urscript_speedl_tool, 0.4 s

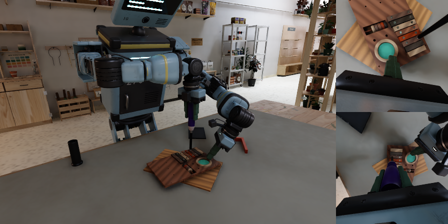R 92 274 766, 1 100 2, 71 1 -70, 34. L 162 429 693, -53 84 6, 12 1 99, 0. Base. Camera 472, -1 31 95, 100 3 0

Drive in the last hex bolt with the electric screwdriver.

speedl(in_tool([0.000, 0.000, 0.000, 0.00, 0.00, 0.00]), a=5) # right
rq_move(208) # right
speedl(in_tool([0.000, 0.000, 0.000, 0.00, 0.00, 0.00]), a=5) # left
rq_move(255) # left
set_base([0.000, 0.000, 0.000])
